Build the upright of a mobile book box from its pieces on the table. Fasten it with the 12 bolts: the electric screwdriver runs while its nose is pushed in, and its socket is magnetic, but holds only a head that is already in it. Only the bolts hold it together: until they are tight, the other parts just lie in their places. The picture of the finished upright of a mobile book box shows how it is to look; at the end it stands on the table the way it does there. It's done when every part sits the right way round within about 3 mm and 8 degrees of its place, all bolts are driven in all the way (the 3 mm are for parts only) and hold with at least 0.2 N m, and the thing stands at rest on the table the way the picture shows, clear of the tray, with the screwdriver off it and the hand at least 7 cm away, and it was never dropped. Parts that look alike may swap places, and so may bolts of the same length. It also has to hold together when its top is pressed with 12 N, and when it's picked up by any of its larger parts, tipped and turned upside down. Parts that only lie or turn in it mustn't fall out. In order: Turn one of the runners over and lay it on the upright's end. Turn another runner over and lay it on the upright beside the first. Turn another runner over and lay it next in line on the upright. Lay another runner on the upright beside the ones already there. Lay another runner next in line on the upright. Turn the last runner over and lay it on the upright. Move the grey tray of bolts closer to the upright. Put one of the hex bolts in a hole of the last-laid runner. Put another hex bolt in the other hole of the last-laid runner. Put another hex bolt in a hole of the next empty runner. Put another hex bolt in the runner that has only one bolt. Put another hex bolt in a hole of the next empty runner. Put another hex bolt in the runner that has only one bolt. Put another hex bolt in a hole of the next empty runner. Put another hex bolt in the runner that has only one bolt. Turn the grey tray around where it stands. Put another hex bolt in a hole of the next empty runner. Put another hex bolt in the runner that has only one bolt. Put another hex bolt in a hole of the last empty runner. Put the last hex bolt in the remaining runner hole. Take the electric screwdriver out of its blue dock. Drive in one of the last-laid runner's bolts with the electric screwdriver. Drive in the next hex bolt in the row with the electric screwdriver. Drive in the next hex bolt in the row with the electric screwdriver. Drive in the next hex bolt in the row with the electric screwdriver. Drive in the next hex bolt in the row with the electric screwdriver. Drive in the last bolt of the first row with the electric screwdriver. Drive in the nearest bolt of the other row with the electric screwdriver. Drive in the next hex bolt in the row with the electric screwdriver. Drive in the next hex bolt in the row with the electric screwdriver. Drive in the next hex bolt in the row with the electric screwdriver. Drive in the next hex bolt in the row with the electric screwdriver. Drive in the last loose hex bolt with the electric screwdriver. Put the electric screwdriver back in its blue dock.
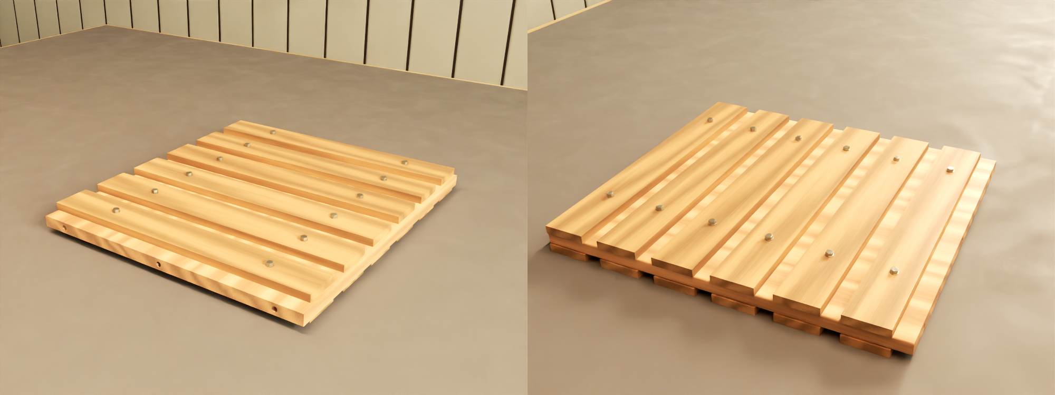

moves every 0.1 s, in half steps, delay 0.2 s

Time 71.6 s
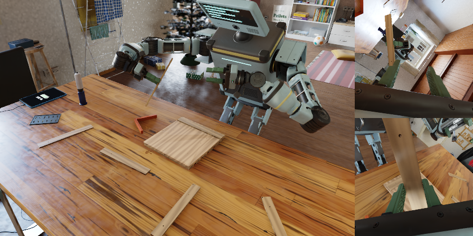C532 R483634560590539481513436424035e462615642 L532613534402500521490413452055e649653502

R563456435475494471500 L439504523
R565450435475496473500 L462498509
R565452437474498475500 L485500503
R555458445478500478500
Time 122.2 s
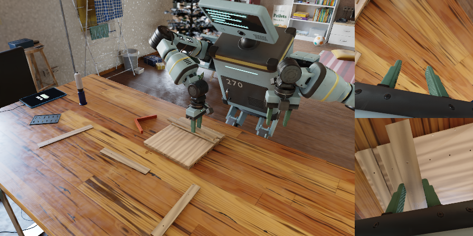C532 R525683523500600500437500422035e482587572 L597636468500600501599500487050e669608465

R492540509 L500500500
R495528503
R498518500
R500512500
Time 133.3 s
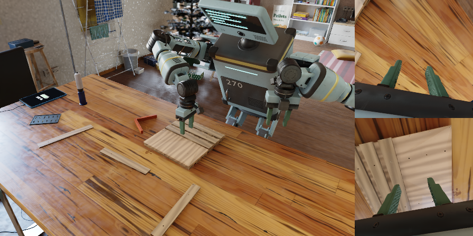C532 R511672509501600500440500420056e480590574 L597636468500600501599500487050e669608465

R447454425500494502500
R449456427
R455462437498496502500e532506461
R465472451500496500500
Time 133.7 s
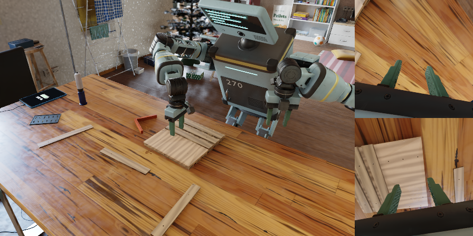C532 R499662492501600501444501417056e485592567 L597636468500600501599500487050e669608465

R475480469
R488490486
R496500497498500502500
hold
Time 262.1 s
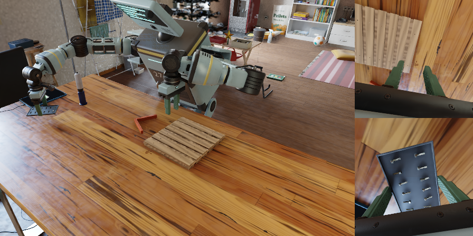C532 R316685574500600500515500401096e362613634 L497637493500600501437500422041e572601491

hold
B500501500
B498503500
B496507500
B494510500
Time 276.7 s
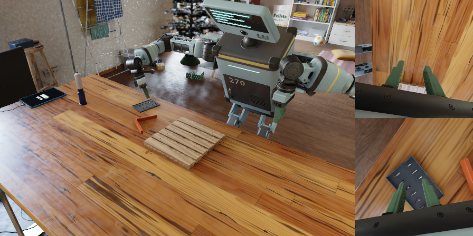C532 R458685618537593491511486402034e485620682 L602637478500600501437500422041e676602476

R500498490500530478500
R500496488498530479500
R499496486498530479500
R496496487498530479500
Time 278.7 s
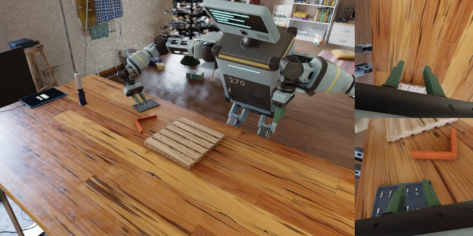C532 R451690607557558442429499430034e478621673 L602637478500600501437500422041e676602476

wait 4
R500500500500500500478
R500508500
R500520498
R500524498
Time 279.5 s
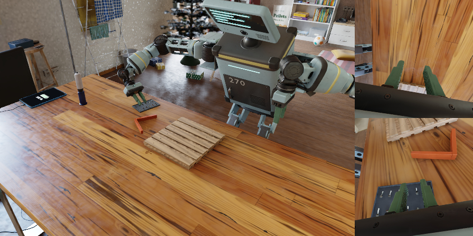C532 R451691607557558442429499430013e478622672 L602637478500600501437500422041e676602476

R500522498500502498500e492498486
R500516500
R500514500
R502514500
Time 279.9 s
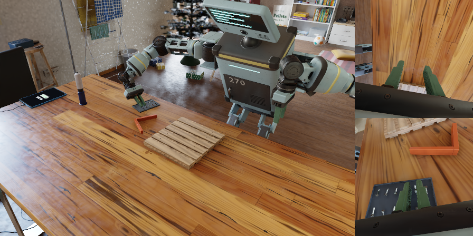C532 R451695606557557441428500430012e477622670 L602636478500600501437500422041e677602476

R500510500
R500506500
hold
hold
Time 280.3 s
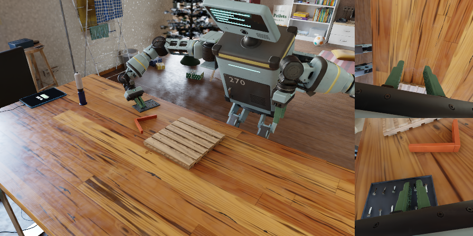C532 R452698606557557441428500430012e476622669 L602637478500600501437500422041e677602476

hold
hold
R500502500500500500488
hold
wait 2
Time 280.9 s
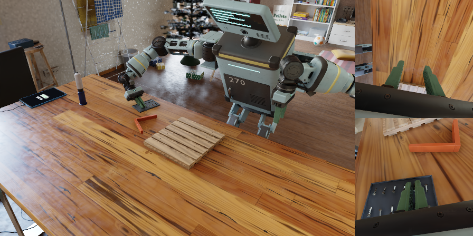C532 R452698606557557441428500430006e476622668 L602637478500600501437500422041e677602476

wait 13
R500488500
R500464500
R506442489
R518432469
R522448457500496510500
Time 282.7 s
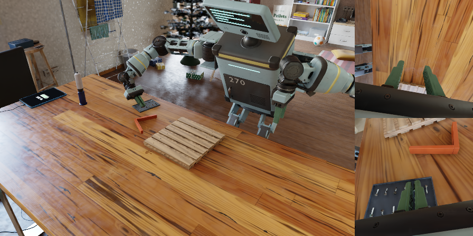C532 R452691605557557441428500431006e478621672 L602637478500600501437500422041e677602476

R521476455499494524500
R524494446498492532500
R533498431500492535500
R538500420502490535500
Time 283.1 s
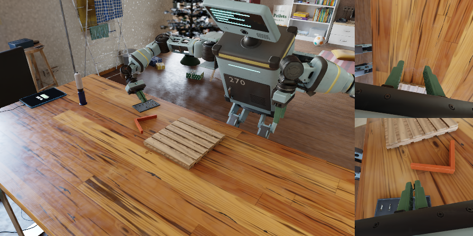C532 R456684597552564443431492428006e481619677 L602637478500600501437500422041e677602476

R538502418502490535500
R538502418504490533500
R538498416504488533500
R538498416504488533500
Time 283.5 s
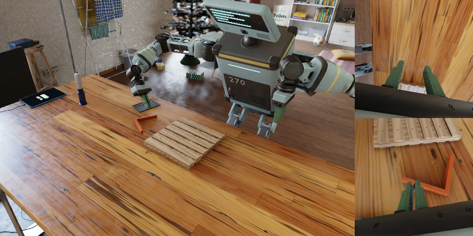C532 R464684580537576447441476423006e478619673 L602637478500600501437500422041e677602476

R538498416506488532500e467490435
R538498418508486532500
R538498418508486532500
R540500418508486532500e471484403
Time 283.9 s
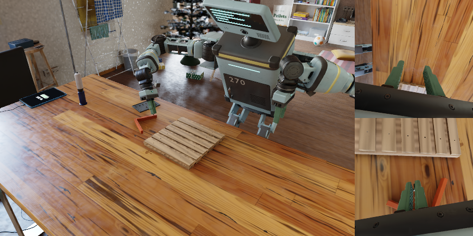C532 R474684559520587455458466416006e471617659 L602636478500600501437500422041e677601476

R538496418511486530500
R538496420511484530500
R539498420513484531500e493478377
R540496418513484529500
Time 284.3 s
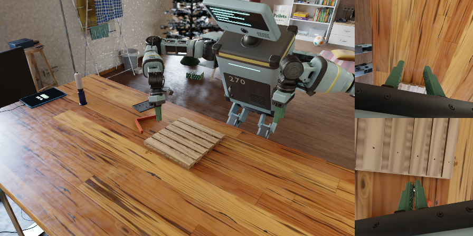C532 R481683544506592462474465410006e466614636 L602637478500600501437500422041e677601476

R538494418515484529500
R538494418515484527500
R540498418515484527500e539476371
R539498420518484526500
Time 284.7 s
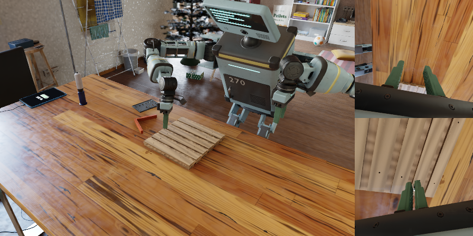C532 R490683526489595471493471405006e469609607 L602636478500600501437500422041e677602476

R539496420518484526500
R540494416518484526500
R540496418520484526500
R534498429522484524500
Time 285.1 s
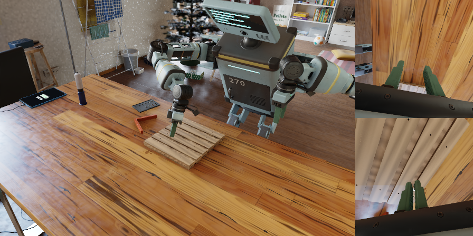C532 R498682508474595482509483402006e482606581 L602637478500600501437500422041e676602476

R524500450522484522500
R520504461515488517500
R522510461508492510500
R518520467
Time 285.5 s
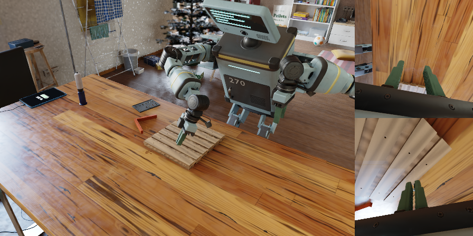C532 R505682494459591493522502402006e498608564 L602637478500600501437500422041e676602476

R512528478
R504528489500500500500
R501520496
R500510498
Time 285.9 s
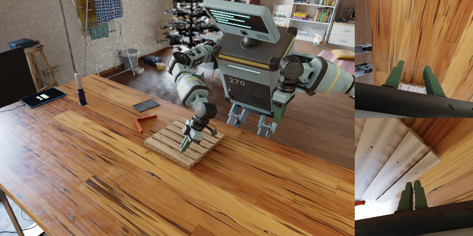C532 R508686488457590494524505403006e505613559 L602637478500600501437500422041e676602476

hold
R500500500
hold
R500500500
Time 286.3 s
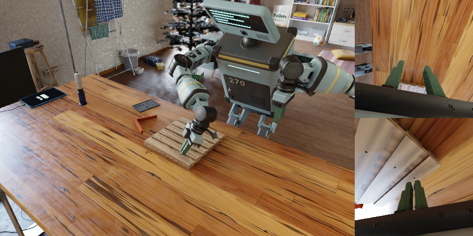C532 R508688488457590494524505403006e505613559 L602637478500600501437500422041e676602476

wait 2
R500502500
R500506500
R500510500
R500512500
R500512498
R500510498
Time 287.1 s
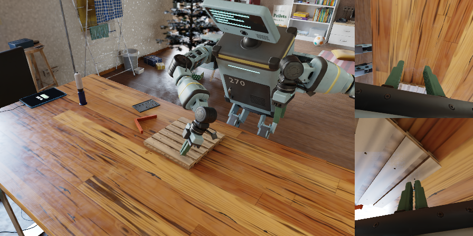C532 R508690488457590494524505403006e505615558 L602637478500600501437500422041e676602476

R500508500
hold
R500504500
R500504500
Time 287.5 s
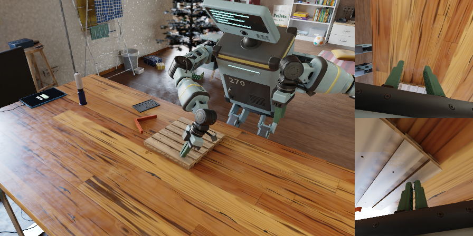C532 R508692487457590494524505403006e505616558 L602637478500600501437500422041e676602476

hold
R500502500
R500504500
R500506500
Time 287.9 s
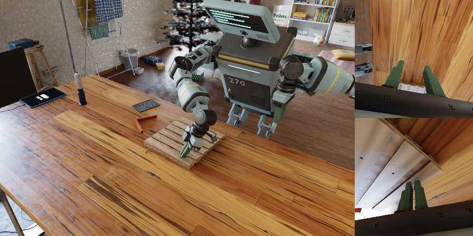C532 R508692487457590494524505403006e506616558 L602637478500600501437500422041e676602476

R500506500
hold
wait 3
R500502500500500500515
R500502500500500500508
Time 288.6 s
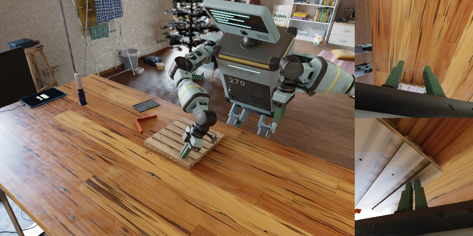C532 R508693487456590494524505403006e506617558 L602637478500600501437500422041e676602476

hold
hold
hold
hold
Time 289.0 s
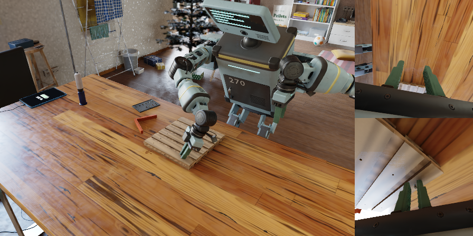C532 R508693487456590494524505403014e506616558 L602637478500600501437500422041e676602476

hold
hold
hold
hold
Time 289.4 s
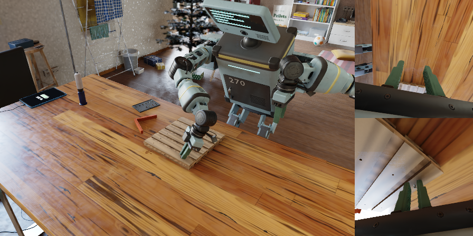C532 R508693487456590494524505403014e506617558 L602637478500600501437500422041e676602476

hold
hold
hold
hold
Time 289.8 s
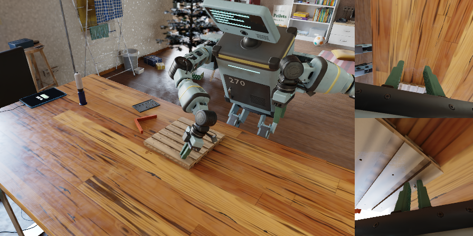C532 R508693487456590494524505403014e506616558 L602637478500600501437500422041e676602476

hold
hold
hold
hold
